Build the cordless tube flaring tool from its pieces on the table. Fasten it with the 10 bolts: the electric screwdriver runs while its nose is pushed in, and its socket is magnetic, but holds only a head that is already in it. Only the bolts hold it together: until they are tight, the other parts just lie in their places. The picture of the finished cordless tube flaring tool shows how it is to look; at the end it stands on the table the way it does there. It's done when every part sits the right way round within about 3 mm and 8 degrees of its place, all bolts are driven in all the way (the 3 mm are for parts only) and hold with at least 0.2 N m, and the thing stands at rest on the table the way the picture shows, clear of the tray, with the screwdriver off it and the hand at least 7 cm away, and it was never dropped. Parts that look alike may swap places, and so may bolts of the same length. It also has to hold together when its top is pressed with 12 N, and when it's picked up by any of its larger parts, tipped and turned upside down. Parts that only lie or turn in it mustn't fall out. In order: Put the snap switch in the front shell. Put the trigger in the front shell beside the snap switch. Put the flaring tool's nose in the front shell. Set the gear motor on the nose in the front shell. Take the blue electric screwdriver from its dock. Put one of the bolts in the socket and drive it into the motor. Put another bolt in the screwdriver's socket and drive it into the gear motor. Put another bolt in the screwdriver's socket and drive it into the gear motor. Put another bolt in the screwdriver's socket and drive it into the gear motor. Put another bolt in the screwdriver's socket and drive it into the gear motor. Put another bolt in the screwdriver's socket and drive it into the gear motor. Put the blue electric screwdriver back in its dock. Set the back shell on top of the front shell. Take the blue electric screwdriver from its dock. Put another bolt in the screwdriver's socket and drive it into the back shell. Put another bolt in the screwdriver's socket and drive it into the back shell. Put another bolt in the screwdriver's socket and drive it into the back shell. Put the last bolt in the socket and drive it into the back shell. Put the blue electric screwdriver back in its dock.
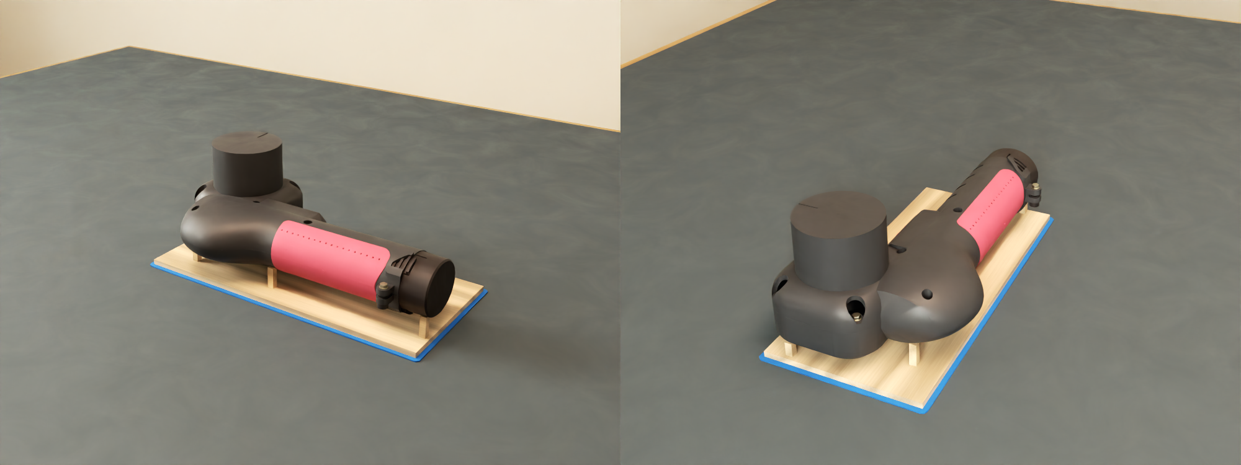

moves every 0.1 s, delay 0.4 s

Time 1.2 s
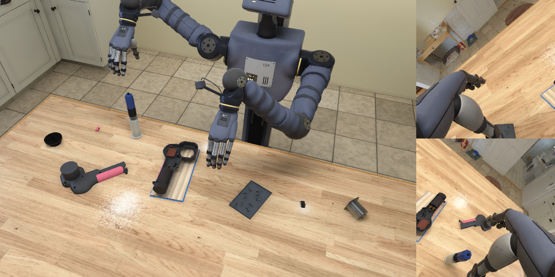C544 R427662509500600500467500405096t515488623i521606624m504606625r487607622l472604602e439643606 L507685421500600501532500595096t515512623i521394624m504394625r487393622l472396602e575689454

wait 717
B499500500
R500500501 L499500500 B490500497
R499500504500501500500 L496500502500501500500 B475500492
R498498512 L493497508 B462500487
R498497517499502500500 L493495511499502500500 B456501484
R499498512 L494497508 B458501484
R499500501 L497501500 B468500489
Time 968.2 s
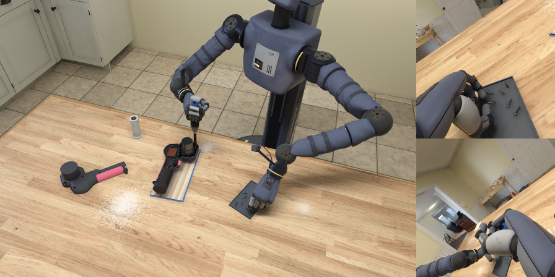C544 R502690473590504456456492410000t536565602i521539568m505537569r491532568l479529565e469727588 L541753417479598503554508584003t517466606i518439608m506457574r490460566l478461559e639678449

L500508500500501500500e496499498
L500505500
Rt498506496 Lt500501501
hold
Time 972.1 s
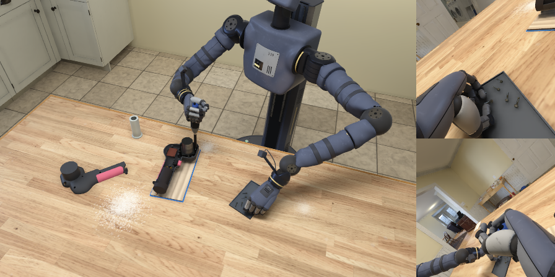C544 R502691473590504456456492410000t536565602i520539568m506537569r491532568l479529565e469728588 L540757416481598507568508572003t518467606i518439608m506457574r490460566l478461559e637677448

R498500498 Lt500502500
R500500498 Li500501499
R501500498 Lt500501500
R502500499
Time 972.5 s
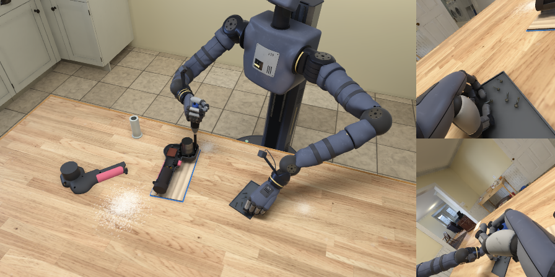C544 R502691474590504456456492410000t536565602i520539568m506537569r491532568l479529565e469728588 L540757416481598507568508572004t518467605i518439608m506457574r490460566l478461559e637677448

R502500500 Lt500501500
R501500502
R500499502
R499499501 Li500500501
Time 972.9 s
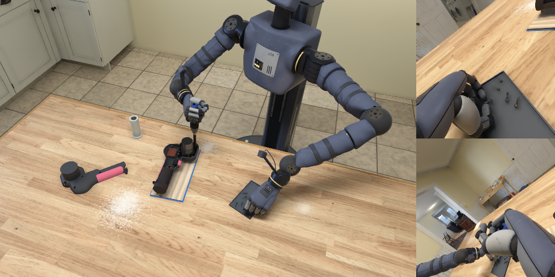C544 R502692473590505456456492410000t536565602i520539568m506537569r491532568l479529565e470728588 L540757416480598507568508572003t518467604i518440607m506457574r490460566l478461559e637677448

R498499500
R498500500 Li500499501
R500501499
hold
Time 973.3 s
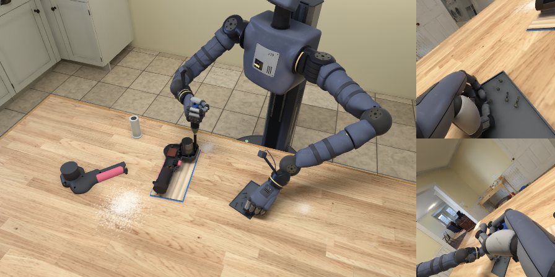C544 R502692473590505456456492410000t536565602i520539568m506537569r491532568l479529565e469728588 L540757416480598507568509572003t518467604i518440607m506457574r490460566l478461559e637677448

Lt499501500
R500501500t498506496
hold
Li499499501
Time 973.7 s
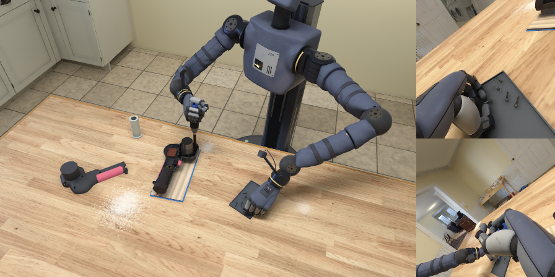C544 R502692473590505456456492410000t536565602i520539568m506537569r491532568l479529565e470728588 L540757416480598507568509572004t518467604i518440608m506457574r490460566l478461559e637677448

hold
hold
hold
Lt500501502i500501499
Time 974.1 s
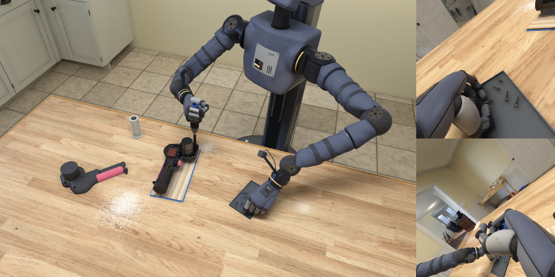C544 R502692473590505456456492410000t536565602i520539568m506537569r491532568l479529565e469728588 L540757416480598507568509572004t517467604i518440608m506457574r490460566l478461559e637677448

Lt501499501i501504498m500500499r500500499
Lt501495500i501507496m500500497r500500497l501500497
Lt501493498i501508496
Lt500500501i499497502m500500502r500500501l500500501
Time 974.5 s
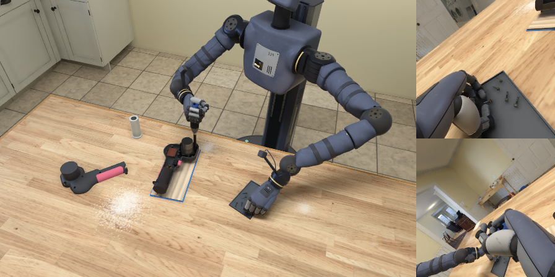C544 R502692473590505456456492410000t536565602i520539568m506537569r491532568l479529565e469728588 L540757416480598507568509572004t517468604i518440608m506457574r490460566l478461559e637677448

Lt500503503i499494503m500500502l500500502
Lt499505504i498492504m500500502
Lt499505504i499497501m500499501l500500501
Lt499506504i500499500
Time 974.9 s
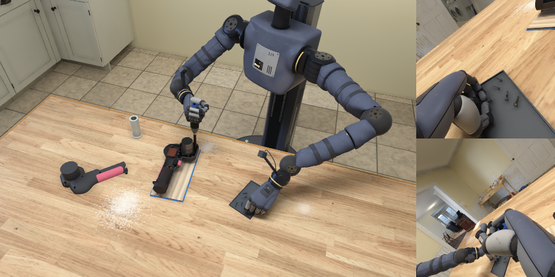C544 R502692473590505456456492410000t536565602i520539568m506537569r491532568l479529565e469728588 L541757416481598507568508573000t518462603i519447604m507457571r490460563l479461557e637677448

hold
Lt500506504
hold
Lt500506503
